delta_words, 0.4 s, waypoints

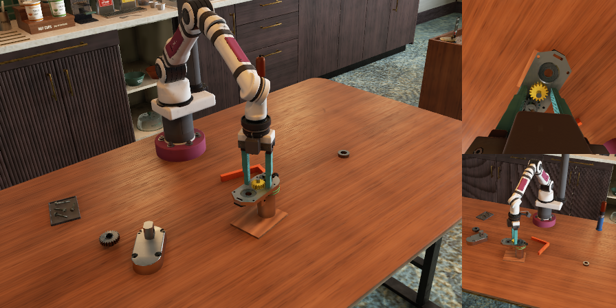R 33 613 956, 0 100 1, -94 0 33, 44. Camera 737, -3 49 87, 100 5 0

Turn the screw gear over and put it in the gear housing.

R left 2 up 34 near 1 tipaway 0
